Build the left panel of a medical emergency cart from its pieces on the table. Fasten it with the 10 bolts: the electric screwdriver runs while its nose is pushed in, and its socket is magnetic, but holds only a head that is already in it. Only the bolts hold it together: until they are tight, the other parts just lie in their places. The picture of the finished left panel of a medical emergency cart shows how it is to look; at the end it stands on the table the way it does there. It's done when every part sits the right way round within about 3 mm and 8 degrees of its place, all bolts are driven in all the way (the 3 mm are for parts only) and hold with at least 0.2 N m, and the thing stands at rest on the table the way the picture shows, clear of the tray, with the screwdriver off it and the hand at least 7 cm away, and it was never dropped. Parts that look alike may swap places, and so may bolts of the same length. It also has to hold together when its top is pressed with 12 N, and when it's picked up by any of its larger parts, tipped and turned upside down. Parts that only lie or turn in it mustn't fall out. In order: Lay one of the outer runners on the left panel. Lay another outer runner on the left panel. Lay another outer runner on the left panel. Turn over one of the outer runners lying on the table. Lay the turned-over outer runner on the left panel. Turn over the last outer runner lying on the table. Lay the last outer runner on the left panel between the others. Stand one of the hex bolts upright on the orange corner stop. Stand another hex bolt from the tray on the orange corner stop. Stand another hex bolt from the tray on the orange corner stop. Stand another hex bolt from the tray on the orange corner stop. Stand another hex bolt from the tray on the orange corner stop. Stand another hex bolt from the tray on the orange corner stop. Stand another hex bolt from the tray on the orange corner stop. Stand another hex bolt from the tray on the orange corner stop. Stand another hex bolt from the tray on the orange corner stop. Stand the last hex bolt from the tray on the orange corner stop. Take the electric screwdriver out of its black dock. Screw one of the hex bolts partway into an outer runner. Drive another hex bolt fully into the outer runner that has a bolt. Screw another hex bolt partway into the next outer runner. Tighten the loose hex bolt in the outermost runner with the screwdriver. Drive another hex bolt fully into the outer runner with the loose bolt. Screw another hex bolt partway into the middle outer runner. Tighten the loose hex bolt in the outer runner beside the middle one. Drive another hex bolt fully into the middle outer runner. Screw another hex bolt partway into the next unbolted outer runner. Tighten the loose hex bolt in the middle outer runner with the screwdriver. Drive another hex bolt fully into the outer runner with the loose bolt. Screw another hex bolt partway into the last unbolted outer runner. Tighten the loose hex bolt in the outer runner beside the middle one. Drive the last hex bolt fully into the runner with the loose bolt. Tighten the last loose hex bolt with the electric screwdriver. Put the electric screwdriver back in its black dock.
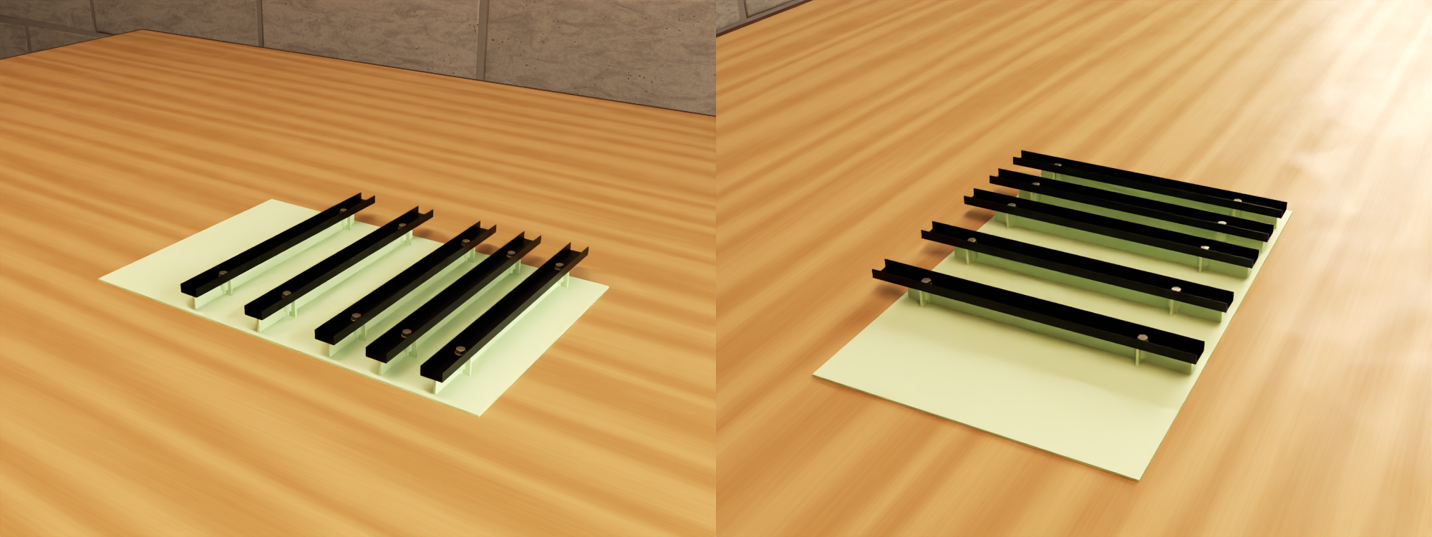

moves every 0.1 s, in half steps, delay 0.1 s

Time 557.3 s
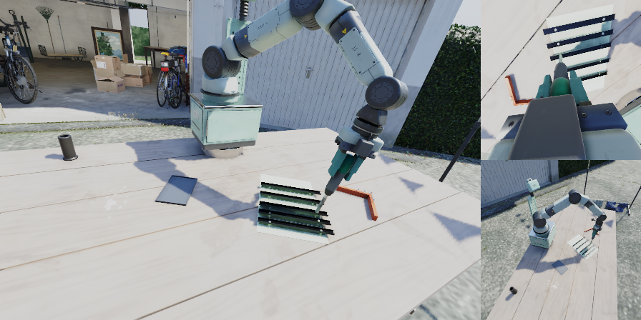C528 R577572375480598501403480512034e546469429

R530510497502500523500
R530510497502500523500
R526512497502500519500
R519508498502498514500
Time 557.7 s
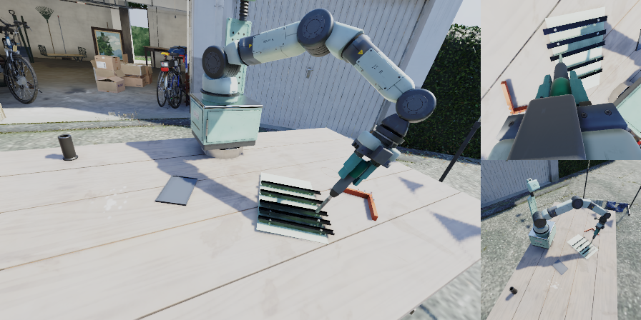C528 R584574374460592503409460512034e556490427

R516506499501498512500
R510502498499500506500
R505498498
R503494499500500500500
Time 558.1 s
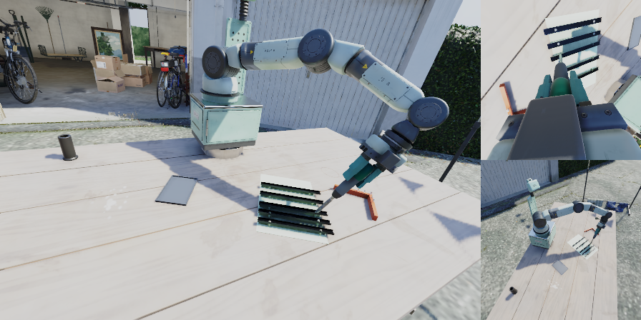C528 R586575374455589503411455511034e558497426

R503492499
hold
hold
hold
hold
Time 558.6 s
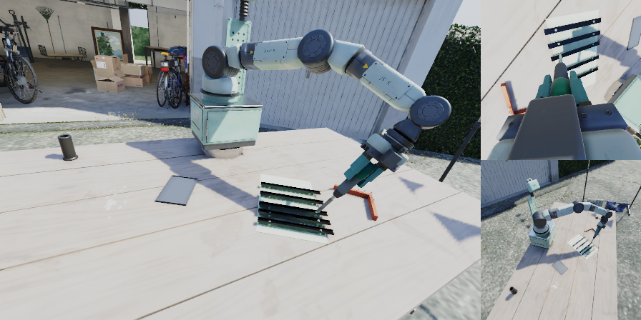C528 R587574374455589503411455511034e558497426

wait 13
R500494500
R496480498500500496500
R487468494500500487500
R469464487498500472500
R452466480497502461500
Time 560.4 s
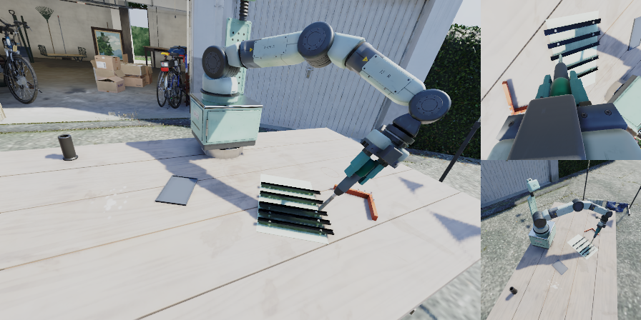C528 R585570373462592503408462511034e554484427

R445474477496502458500
R446484478496502462500
R457494483497500470500
R466500483497500479500
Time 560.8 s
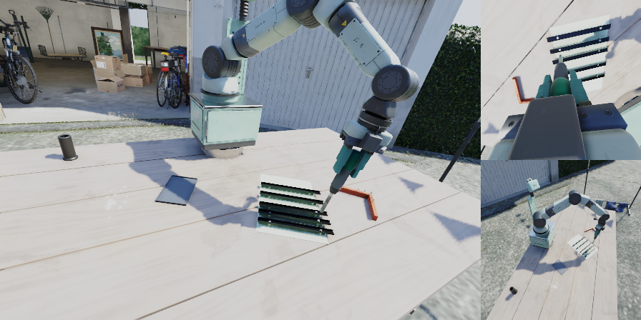C528 R574566368488599500401488513034e542466426

R479506487499500488500
R490512493501500494500
R496512498
R498508499
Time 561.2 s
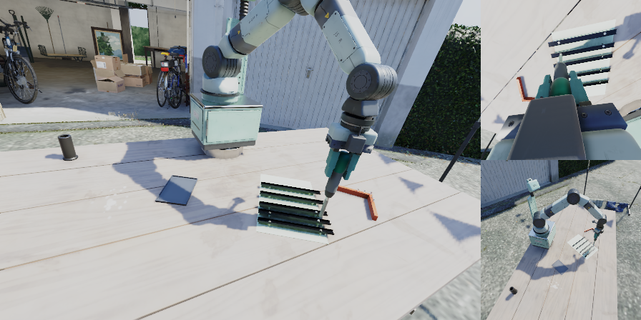C528 R569567366500600499401500513034e535462423

R500504500
R499502502
R499502502
hold
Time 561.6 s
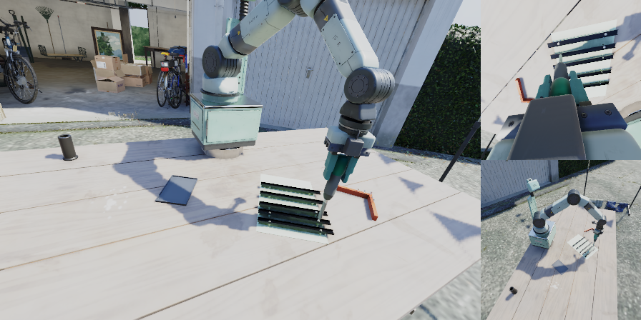C528 R569569366500600500401500513034e535463423

hold
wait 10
R502502501
R504506502499500502500
R502506501
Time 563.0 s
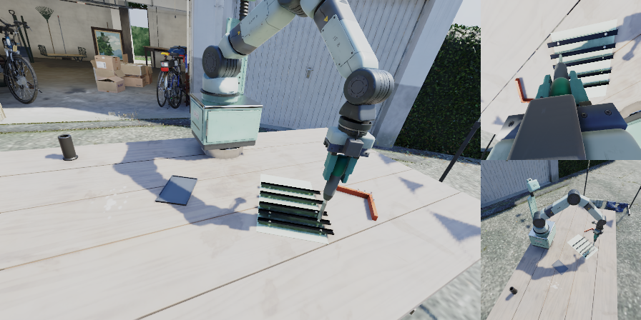C528 R569570366500600500401500513034e535463423

R500502500
hold
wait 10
R500502500
R500506500
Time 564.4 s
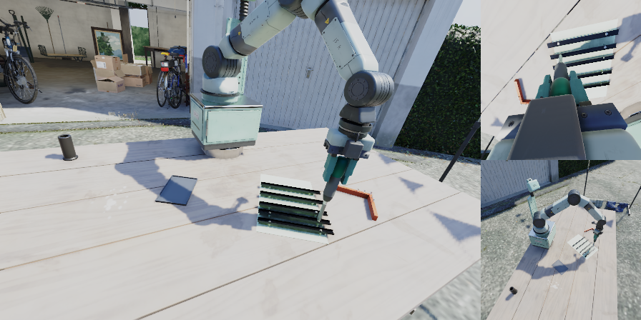C528 R569571366499600499401499513034e536464423

hold
hold
hold
hold
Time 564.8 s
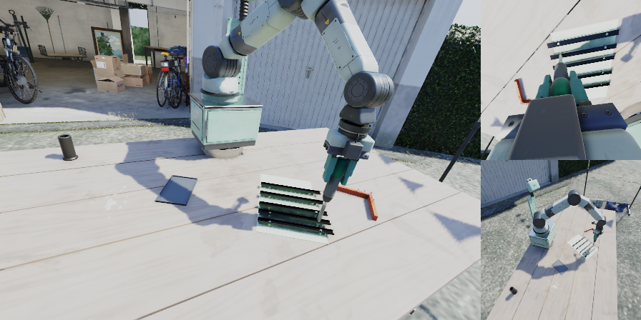C528 R569571366499600499401499513034e536464423

hold
hold
hold
hold
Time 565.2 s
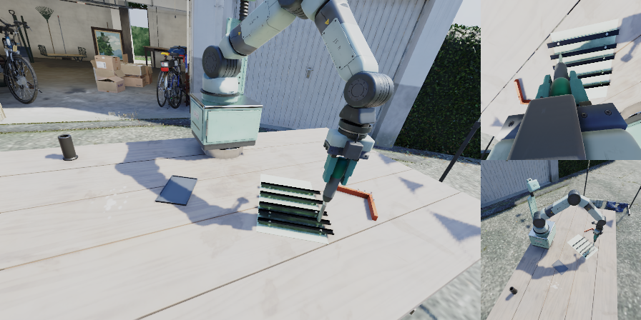C528 R569571366499600499401499513034e536464423

hold
R500504500
R499508502
R499512502
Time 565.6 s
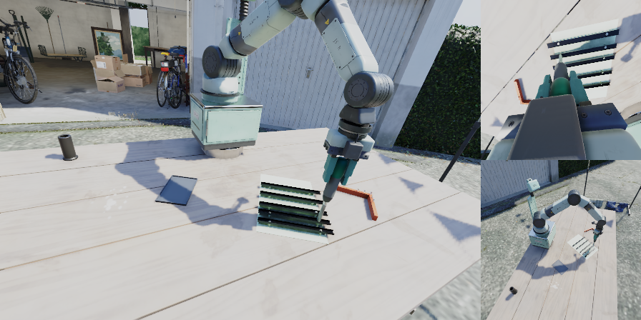C528 R569571366499600499401499513034e536464423

R501512503
hold
R499508502
hold
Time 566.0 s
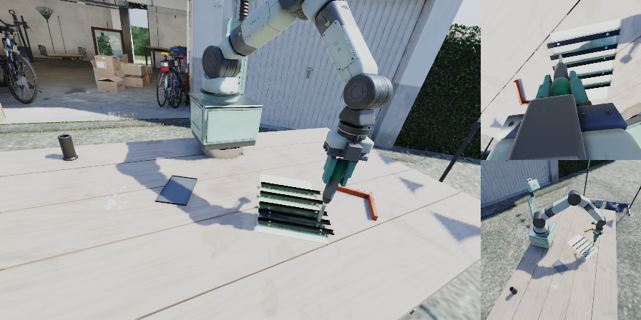C528 R569572366499600499401499512034e537464423

R499508502
R500508500
hold
hold
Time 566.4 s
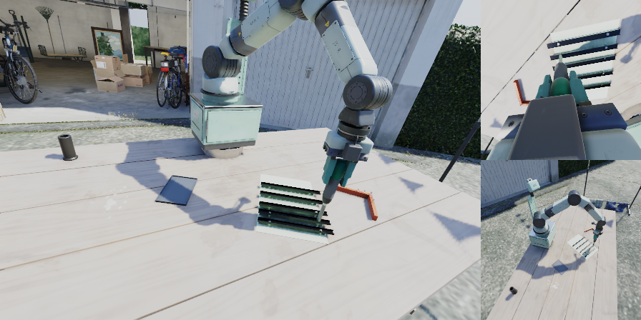C528 R569573366499600499401499512034e537465422

R499508502
hold
hold
hold
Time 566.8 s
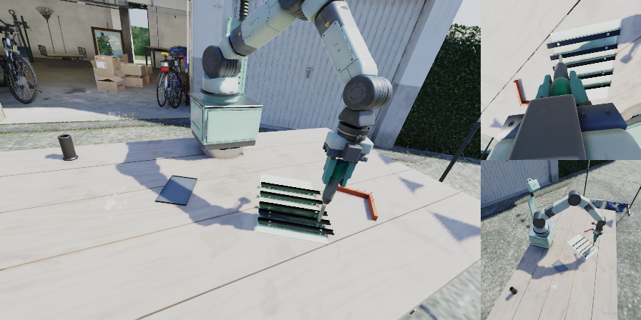C528 R569573366499600499401499513034e537465422

hold
R498506499
hold
hold
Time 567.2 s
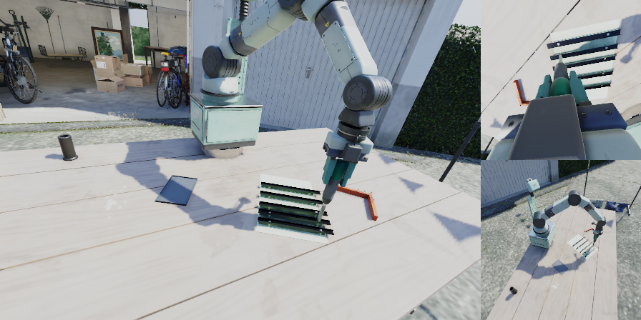C528 R569573366499600499401499512034e536465422

R499508502
hold
hold
hold
